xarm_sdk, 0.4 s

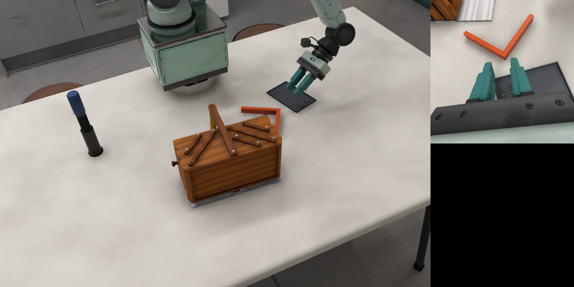R 321 259 79, 11 -76 -64, -99 -14 0, 28. Camera 1240 -337 920, -67 22 -70, 39 92 -8
arm.set_servo_cartesian([320.7, 258.7, 78.8, 179.7, -49.9, -81.7])
arm.set_gripper_position(255)

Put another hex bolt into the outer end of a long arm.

arm.set_servo_cartesian([310.0, 285.3, 46.4, 180.0, -54.8, -76.9])
